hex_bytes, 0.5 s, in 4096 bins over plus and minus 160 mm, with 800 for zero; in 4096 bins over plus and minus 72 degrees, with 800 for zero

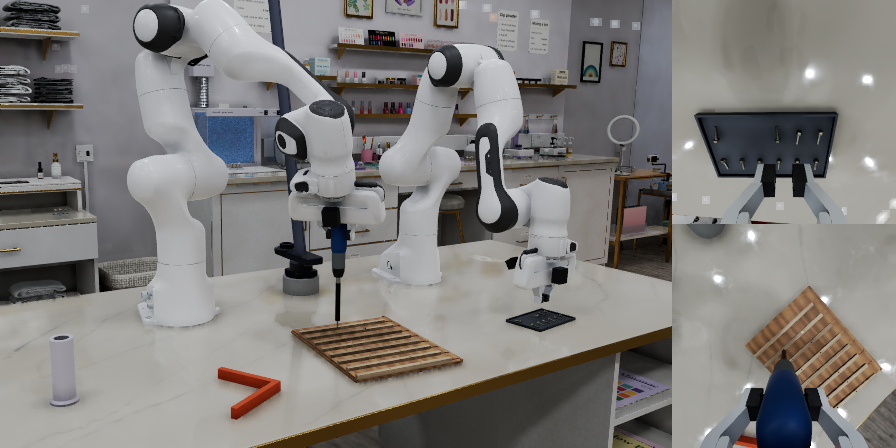R 10 272 1430, 10 94 34, 96 0 -28, 35. L 505 456 1606, -2 100 0, 78 2 63, 14. Camera 509, 0 17 98, 100 -1 0

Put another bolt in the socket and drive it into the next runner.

801800800800800800FED7F188E8C07F37F383FD41
